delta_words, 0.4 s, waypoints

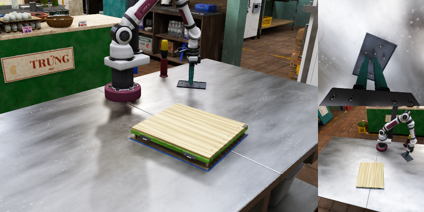R 177 534 1567, 1 100 0, -11 0 99, 13. Camera 559, 1 40 92, 100 -2 0

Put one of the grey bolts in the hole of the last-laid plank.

R right 1 down 10 near 3
